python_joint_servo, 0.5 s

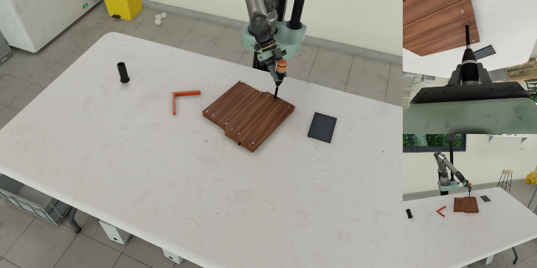R joints 35 29 60 113 10 20 -54, 550 228 931, 33 58 -75, -87 50 0, 36. Torso joints 401. Base. Camera 1634 403 1849, -56 -29 -77, -42 91 -3
arm.servo_j([0.613, 0.507, 1.049, 1.977, 0.175, 0.354, -0.939])
arm.gripper.move(0.036)
torso.move(0.401)
base.move(0.000, 0.000, 0.000)

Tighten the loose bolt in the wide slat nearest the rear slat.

arm.servo_j([0.612, 0.513, 1.046, 1.985, 0.172, 0.343, -0.942])
arm.gripper.move(0.026)
